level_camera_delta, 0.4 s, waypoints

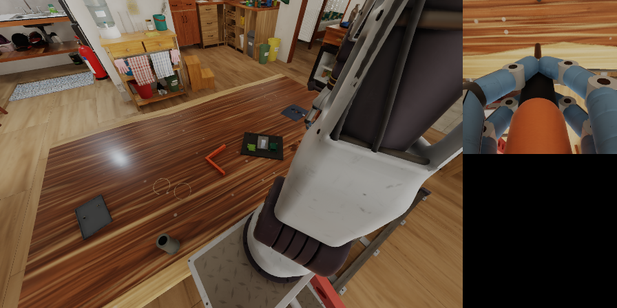R 296 360 417, 0 100 -1, 86 1 51, 0, tips 19 -7 145, 18 6 146, -18 8 146, -18 -11 145. Base. Head -34 50. Camera 1377, 0 77 64, 100 0 0

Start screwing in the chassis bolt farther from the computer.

R404536630480480479501t499509496i500484491m500483491r500516493 B500500500
